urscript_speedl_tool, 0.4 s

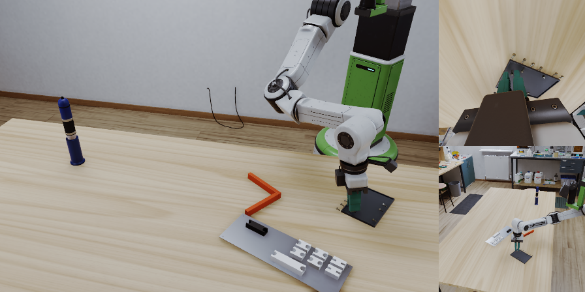R 366 689 800, 17 99 -2, 8 0 100, 11. Base. Camera 721, 0 53 85, 100 0 0

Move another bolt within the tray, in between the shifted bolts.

speedl(in_tool([-0.023, 0.001, 0.019, 0.00, 0.00, 0.00]), a=5)
rq_move(225)
set_base([0.000, 0.000, 0.000])
